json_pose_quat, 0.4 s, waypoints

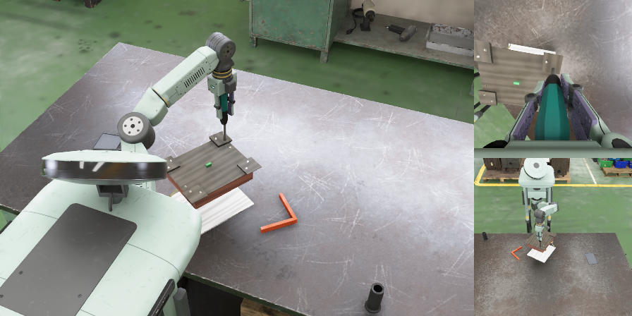R 809 41 323, 0 -1 -100, 93 -37 0, 27. Base. Camera -470 -560 1448, 67 29 -69, 39 -92 -1
{"arm": {"position": [0.809, 0.041, 0.323], "rotation": [0.002, 0.828, 0.561, -0.003], "gripper": 0.027}, "base": [0.000, 0.000, 0.000]}

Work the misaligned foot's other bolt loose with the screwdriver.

{"arm": {"position": [0.809, 0.041, 0.328], "rotation": [0.000, 0.830, 0.558, -0.007], "gripper": 0.000}}
